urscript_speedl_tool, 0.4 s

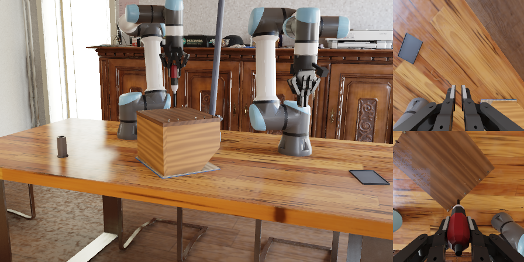R -94 127 1728, 0 100 0, -95 0 30, 30. L 361 190 1344, 0 100 0, -88 0 -47, 10. Camera 491, 0 22 98, 100 0 0

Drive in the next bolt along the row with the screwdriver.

speedl(in_tool([0.001, 0.000, 0.002, 0.00, 0.00, 0.00]), a=5) # right
rq_move(251) # right
speedl(in_tool([0.000, 0.000, 0.000, 0.00, 0.00, 0.00]), a=5) # left
rq_move(224) # left
